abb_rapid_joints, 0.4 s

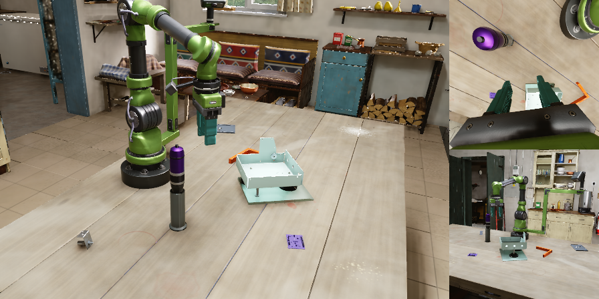R joints 15 -8 -6 116 -24 87 -91, 270 -96 999, 0 3 -100, -71 71 2, 52. Camera 668 -895 1361, -36 84 -41, 91 41 4
MoveAbsJ [14.8,-7.6,-5.8,115.6,-23.9,86.7,-90.6], vmax, fine, tool0;
g_MoveTo 52.3;

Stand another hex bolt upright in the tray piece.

MoveAbsJ [6.8,-5.8,3.0,119.7,-17.3,78.9,-80.4], vmax, fine, tool0;
g_MoveTo 49.4;
